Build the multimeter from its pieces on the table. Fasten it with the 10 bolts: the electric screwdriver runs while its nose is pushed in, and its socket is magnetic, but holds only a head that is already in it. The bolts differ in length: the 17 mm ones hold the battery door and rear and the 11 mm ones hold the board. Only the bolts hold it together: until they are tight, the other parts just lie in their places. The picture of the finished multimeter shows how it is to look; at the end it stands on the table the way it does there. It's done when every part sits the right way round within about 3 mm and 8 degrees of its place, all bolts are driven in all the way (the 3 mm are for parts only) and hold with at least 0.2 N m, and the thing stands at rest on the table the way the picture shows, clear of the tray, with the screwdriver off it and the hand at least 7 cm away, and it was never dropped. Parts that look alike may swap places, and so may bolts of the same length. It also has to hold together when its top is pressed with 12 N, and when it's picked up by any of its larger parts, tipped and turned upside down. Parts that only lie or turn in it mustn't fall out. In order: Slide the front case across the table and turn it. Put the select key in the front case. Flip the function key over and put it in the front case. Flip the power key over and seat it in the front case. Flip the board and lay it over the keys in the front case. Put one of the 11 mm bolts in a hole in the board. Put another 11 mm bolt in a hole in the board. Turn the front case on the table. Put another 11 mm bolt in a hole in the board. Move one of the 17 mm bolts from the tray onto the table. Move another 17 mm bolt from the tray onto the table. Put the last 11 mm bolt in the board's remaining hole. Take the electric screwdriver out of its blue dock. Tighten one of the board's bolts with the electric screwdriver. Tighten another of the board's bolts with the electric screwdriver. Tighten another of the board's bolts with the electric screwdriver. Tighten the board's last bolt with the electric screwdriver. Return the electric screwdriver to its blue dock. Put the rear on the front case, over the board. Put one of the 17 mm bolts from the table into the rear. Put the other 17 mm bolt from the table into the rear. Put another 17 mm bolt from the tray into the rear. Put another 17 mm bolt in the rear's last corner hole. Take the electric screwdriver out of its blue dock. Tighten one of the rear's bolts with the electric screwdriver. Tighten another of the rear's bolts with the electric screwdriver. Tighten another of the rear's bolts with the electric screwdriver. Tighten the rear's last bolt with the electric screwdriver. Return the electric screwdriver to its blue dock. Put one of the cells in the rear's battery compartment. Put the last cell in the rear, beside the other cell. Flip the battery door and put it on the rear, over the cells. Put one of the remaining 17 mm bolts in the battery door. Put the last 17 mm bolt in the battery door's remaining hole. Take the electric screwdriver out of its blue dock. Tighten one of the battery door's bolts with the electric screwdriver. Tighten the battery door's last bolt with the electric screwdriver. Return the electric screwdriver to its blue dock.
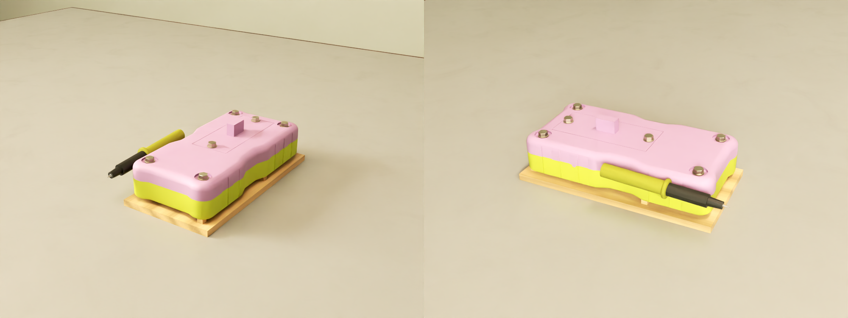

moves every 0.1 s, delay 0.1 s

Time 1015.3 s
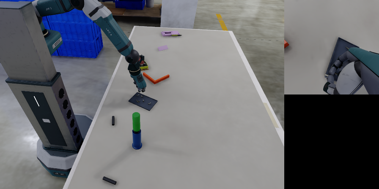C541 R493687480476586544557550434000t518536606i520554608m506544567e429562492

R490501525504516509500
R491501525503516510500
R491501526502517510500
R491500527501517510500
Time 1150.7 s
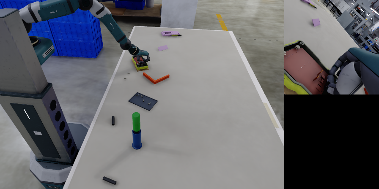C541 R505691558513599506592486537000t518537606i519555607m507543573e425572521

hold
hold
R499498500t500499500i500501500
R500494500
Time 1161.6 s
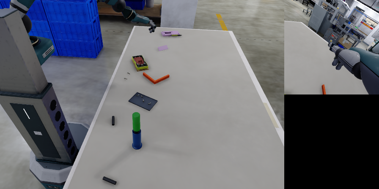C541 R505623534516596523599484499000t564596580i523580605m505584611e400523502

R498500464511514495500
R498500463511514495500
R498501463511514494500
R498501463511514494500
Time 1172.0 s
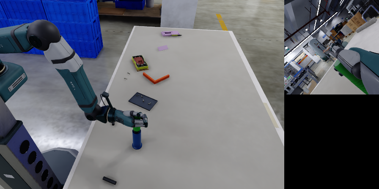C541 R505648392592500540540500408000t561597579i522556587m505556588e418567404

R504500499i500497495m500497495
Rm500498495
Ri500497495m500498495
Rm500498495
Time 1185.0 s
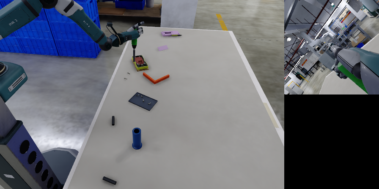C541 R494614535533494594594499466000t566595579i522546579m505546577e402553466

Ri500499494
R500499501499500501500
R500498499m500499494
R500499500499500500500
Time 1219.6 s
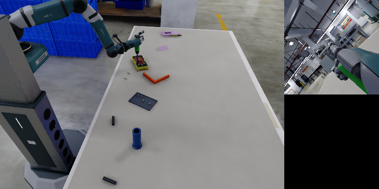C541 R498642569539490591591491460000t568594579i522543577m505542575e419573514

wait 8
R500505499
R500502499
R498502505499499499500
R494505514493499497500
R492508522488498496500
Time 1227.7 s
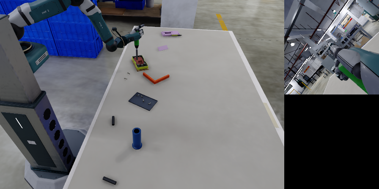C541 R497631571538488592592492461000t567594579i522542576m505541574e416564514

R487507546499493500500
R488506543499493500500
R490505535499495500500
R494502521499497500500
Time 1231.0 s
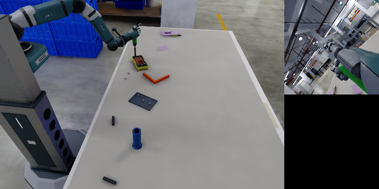C541 R491638594526486595596491472000t567594579i522542576m505541574e413576524

R500505500
R500505500
R500505500
R500506500
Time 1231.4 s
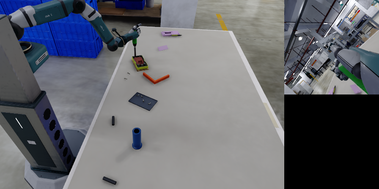C541 R491639594526487596596491472000t567594579i522542576m505541574e413577524

R500506500
R500505500
hold
hold
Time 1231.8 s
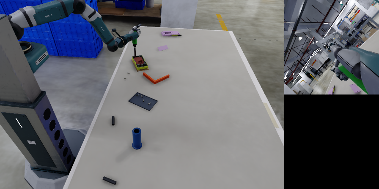C541 R491640594526487596596491472000t567594579i522542576m505541574e413578524

hold
hold
hold
hold
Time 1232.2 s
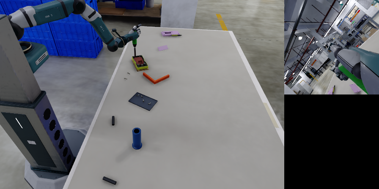C541 R491640594526487596596491472000t567594579i522542576m505541574e413578524

hold
R500504499
hold
R500505499
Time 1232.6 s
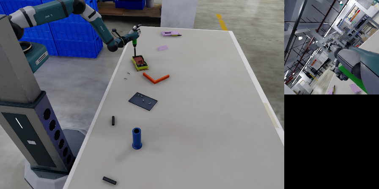C541 R491640594526487596596491472000t567594579i522542576m505541574e413578524

R500505500
R500506500
hold
R500506499
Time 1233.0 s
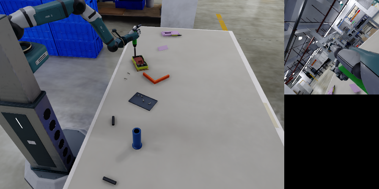C541 R491641594526487596596491472000t567594579i522542576m505541574e413578524

R500506499
R500506499
R500507499m500501493
hold
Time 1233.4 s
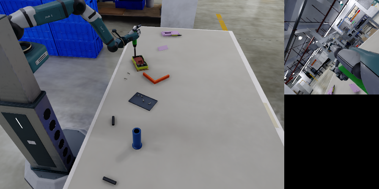C541 R491641594526487596596491472000t568594579i522542576m505541574e413579524

R500507499
R500508499
hold
R500508499
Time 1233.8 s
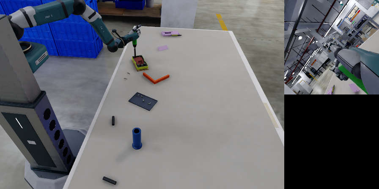C541 R491641594526488596596491472000t568594579i522542576m505541575e413579524

hold
hold
hold
hold
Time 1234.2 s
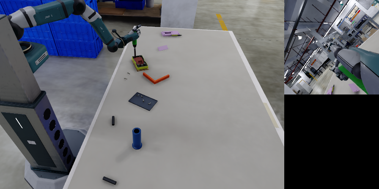C541 R491642594526488596596490472000t568594579i522542576m505541575e413579524

hold
Ri500500493
Rm500501492
hold
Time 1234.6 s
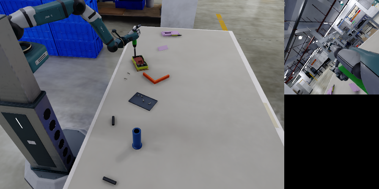C541 R491642594526488596596490473000t568594579i522542576m505541574e413579524

hold
hold
hold
hold
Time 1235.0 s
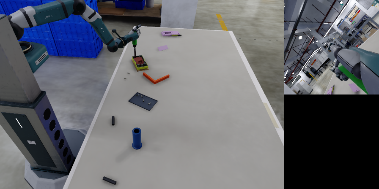C541 R491642594526488596596490472000t568594579i521542576m505541574e413579524

hold
hold
hold
hold
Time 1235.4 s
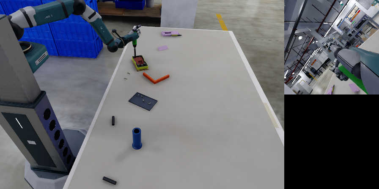C541 R491642594526488596596490472000t568594579i521542576m505541574e413579524

hold
R500505499
R500503499
R502500492505500501500
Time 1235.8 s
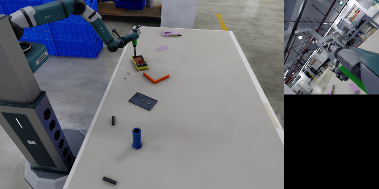C541 R491642594526488596596491472000t568594579i521541576m505541574e413579524

R505499482511501503500
R508500473515501504500
R509502469517501505500
R509504467518500505500
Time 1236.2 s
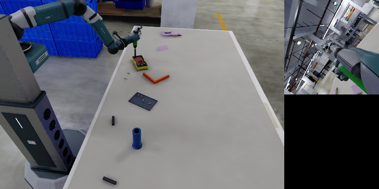C541 R493639587528475593596499471000t567594579i521541576m505540574e415579522

R510505465519500505500i501501493
R510508466518500505500
R509510469518499505500
R506507478513499503500
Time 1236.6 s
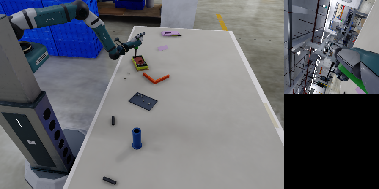C541 R496639575530457585595511472000t568594579i522541575m505540574e418583518

R503503489
R501500497
R501498499
R500492502499500500500
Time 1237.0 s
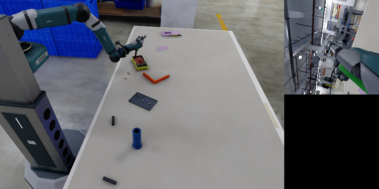C541 R498640569531449580595516474000t567594579i522541575m505540574e419586516

R498485507496500499500
R495482516491500498500
R493486524487500497500
R492491528484500496500
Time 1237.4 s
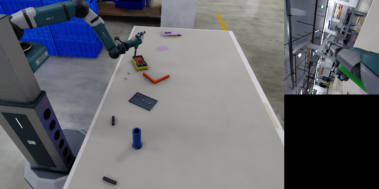C541 R497635572530453583595513473000t567594579i522541575m504540574e418580517

R491492529483500496500
R490492529483500495500
R491491529484499495500
R492492527486499496500
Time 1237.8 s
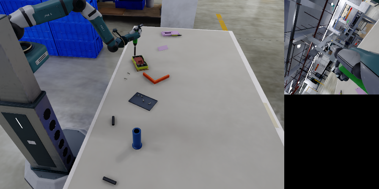C541 R493632586528474592596499471000t567594579i522541575m504540574e415574521

R493494521488499497500
R495496513492499498500
R498498506496500499500
hold
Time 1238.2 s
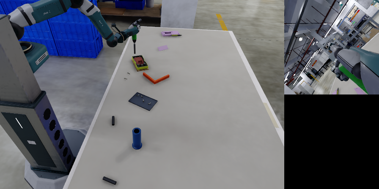C541 R491631593526486595596491472000t567594579i522541575m504540574e412570523

hold
R499499500
hold
hold
hold
hold
hold
R500499500499500500500
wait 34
R503500497
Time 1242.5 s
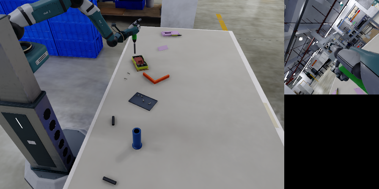C541 R491631594526486595596491472000t567594579i522541575m504540574e412569523

R509502489500502500500
R516503480500504500500
R522504474499505500500
R526504470499506500500
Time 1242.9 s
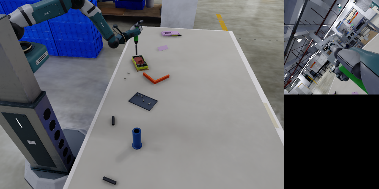C541 R496632588530486594595491469000t567594579i522541575m504540574e414570521

R527505469499506500500
R526504470500506500500
R522503474500505500500
R515502481499504500500
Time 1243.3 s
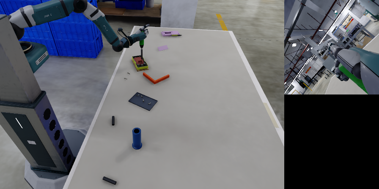C541 R506634577537486592592491461000t567594579i522541575m504540574e418573516

R508500490
hold
hold
R500500500500500501500
hold
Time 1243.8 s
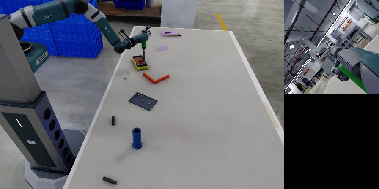C541 R510634572540486591590490458000t567594579i522541575m504540574e419574513

hold
R499499500
hold
hold
R500499500
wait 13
R499504500499500499500
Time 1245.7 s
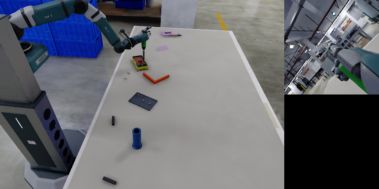C541 R510634572540486591591491458000t567594579i522541575m504540574e419574513

R499508500500500498500
R499508499
R499505499
R499503500
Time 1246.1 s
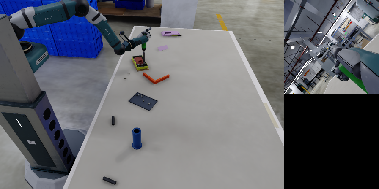C541 R510637572540485590590490458000t567594579i522541575m504540574e420577513

R499503500
R500503500
R500503500
R500504500
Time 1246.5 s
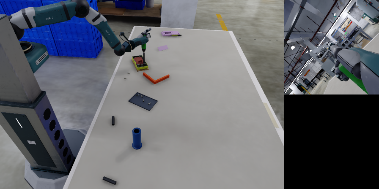C541 R510638572540485590590490458000t567594579i522541575m504540574e420579513

R500505500
R500505500
R500505500
R500504500
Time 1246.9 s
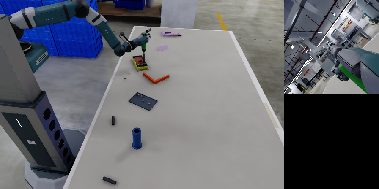C541 R510639572540486590590490458000t567594579i522541575m505540574e420579513

R500504500
hold
R500504499
hold
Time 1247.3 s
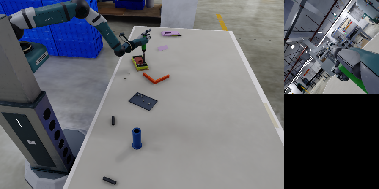C541 R510640572540486591590489458000t567594579i522541575m505540574e420580514

hold
hold
hold
hold
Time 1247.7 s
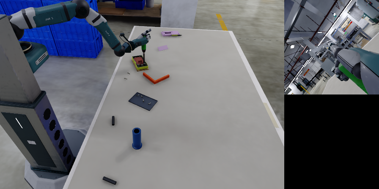C541 R510640572540486591590489458000t567594579i522541575m505540574e420580514

hold
R500504500
hold
R500504499
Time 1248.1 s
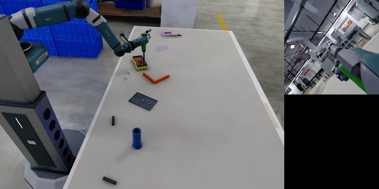C541 R510640572540486591590489458000t567594579i522541575m505540574e420580514

R500504499
R500505499
R500505499
R500505499
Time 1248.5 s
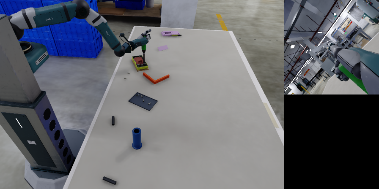C541 R510640572540486591590489458000t567594579i522541575m505540574e420580514

R500505499
R500505499
R500506499
hold
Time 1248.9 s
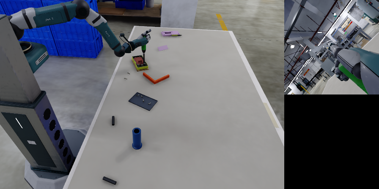C541 R510641572540486591590489458000t567594579i522541575m505540574e420581514

R500506499
R500506499
hold
R500507498
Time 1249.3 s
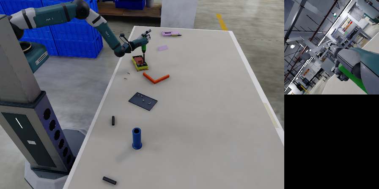C541 R510641572540486591590489458000t568594579i522541575m505540574e420581514

hold
hold
hold
hold
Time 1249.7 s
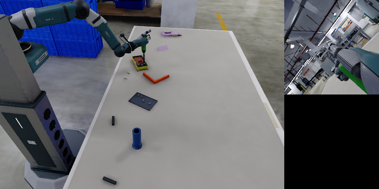C541 R510641572540487591590489458000t568594579i522541575m505540574e420581514

hold
hold
Ri500501493
hold
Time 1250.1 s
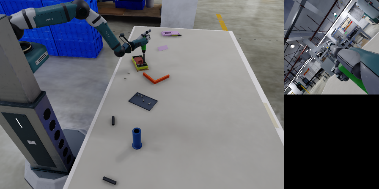C541 R509641573540487591590489459000t568594579i522541575m505540574e420581514

hold
hold
hold
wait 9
R500504499
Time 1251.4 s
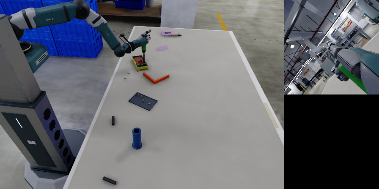C541 R510641572540487591590489458000t568594579i522541575m505540574e420581514

R500502500
R498502506497500499500
R494505516491499497500
R492509524487499496500
